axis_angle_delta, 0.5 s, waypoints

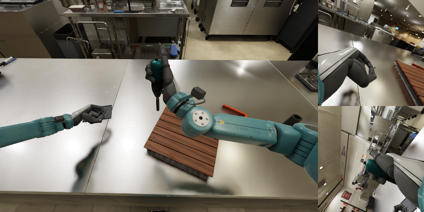R 491 55 384, 18 90 39, 98 -17 -6, 0, tips 66 97 78, 20 30 83, 5 25 67. L 538 249 85, 0 -90 -44, -100 0 -1, 0, tips 18 -40 106, 19 -53 107, 7 -45 63. Base. Head 0 48. Camera 151 0 590, 67 0 -74, 0 -100 0

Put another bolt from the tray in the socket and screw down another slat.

right position: -0.9 10.0 1.6; rotation: -0.01 0.01 1.00 9.2; thumb: -0.1 -0.1 0.2; index: 0.1 0.0 -1.2; middle: 0.1 0.4 -0.7
left position: -3.6 -4.5 2.0; rotation: -1.00 0.02 0.00 21.6; gripper: 0.0; thumb: 0.1 -0.7 -0.4; index: 0.1 0.6 -0.4; middle: 0.0 0.0 0.0
base: 0.0 0.0 0.0
